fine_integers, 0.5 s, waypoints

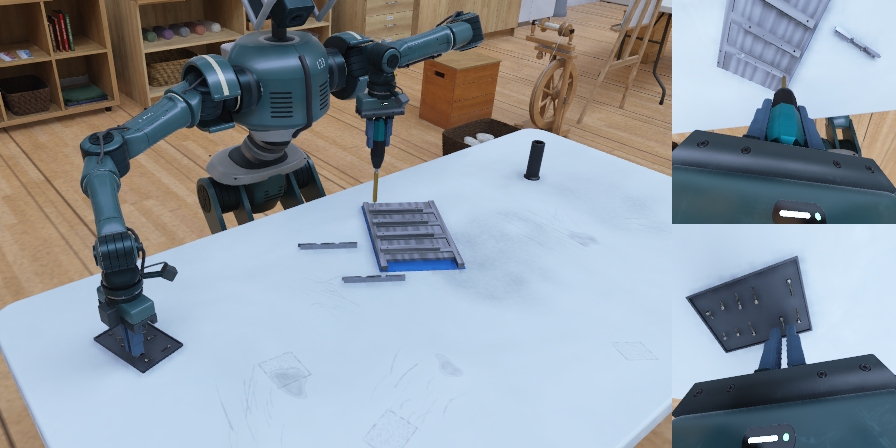R 448 -607 793, 0 1 -100, 98 20 0, 9. L 295 112 973, 1 0 -100, -35 -94 0, 34. Base. Camera 1356 -873 1575, -67 54 -50, 62 79 3
44751,-60697,79277,-19864,-24245,-94,862,29526,11209,97330,30907,-5595,88,3373,0,0,0

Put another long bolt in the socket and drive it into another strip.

44824,-60694,78742,-19913,-24307,-30,931,29524,11207,97484,30920,-5588,91,32,-5,5,0
